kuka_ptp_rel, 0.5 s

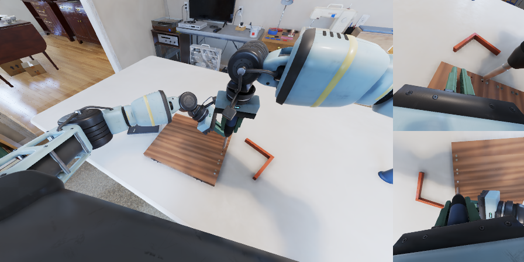R joints 132 14 -98 88 -78 85 -107, 515 -17 924, 0 0 -100, 0 100 0, 32. L joints 98 26 -79 77 112 -50 123, 582 -10 816, 0 -79 -62, -100 0 0, 9. Torso joints 357. Base. Head 14 50. Camera 206 19 1254, 62 16 -77, 24 -97 0

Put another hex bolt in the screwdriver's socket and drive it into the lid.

R: PTP_REL {A1 -0.76, A2 0.23, A3 -0.49, A4 1.52, A5 -0.87, A6 -0.94, A7 1.25}
R: GRIP(0.0)
L: GRIP(9.7)
